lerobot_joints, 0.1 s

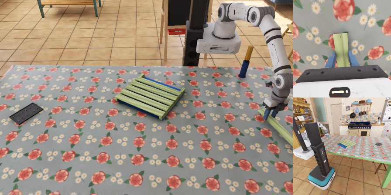R joints 78 68 57 0 55 -9, 210 -694 801, -1 0 -100, 93 38 -1, 39. Torso joints 518. Base. Camera -348 -1639 1672, -7 77 -64, 100 9 0
{"j1.pos": 77.6, "j2.pos": 67.7, "j3.pos": 57.0, "j4.pos": -0.1, "j5.pos": 55.3, "j6.pos": -9.3, "grip.pos": 35, "t1.pos": 517.5, "forward.pos": 0.0, "left.pos": 0.0, "turn_left.pos": 0.0}

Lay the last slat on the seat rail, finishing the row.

{"j1.pos": 80.8, "j2.pos": 61.4, "j3.pos": 67.5, "j4.pos": -0.2, "j5.pos": 51.3, "j6.pos": -0.9, "grip.pos": 22, "t1.pos": 517.5, "forward.pos": 0.0, "left.pos": 0.0, "turn_left.pos": 0.0}
